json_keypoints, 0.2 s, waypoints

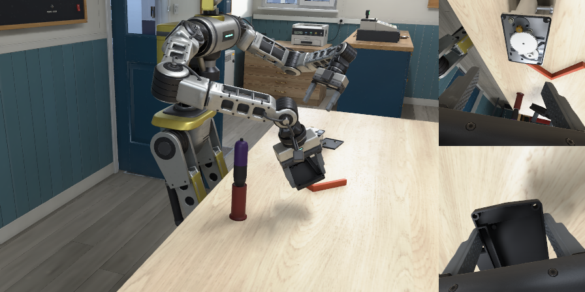R 464 -346 872, 28 36 -89, -80 -44 -42, 77. L 416 95 969, -33 -49 -81, 91 -38 -14, 84. Base. Camera 616 -1488 1338, -31 89 -33, 94 34 3
{"right": {"points": [430.4, -389.0, 978.9, 502.3, -325.0, 892.4, 425.0, -367.2, 851.5]}, "left": {"points": [455.2, 154.4, 1066.2, 463.6, 75.5, 962.2, 368.6, 115.0, 976.5]}, "base": [0.0, 0.0, 0.000]}

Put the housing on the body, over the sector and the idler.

{"right": {"points": [411.7, -351.8, 985.5, 486.0, -276.0, 914.6, 424.2, -311.8, 864.9]}, "left": {"points": [467.6, 173.1, 1065.7, 466.7, 75.8, 976.9, 370.5, 124.9, 990.8]}, "base": [-0.1, 0.0, 0.000]}
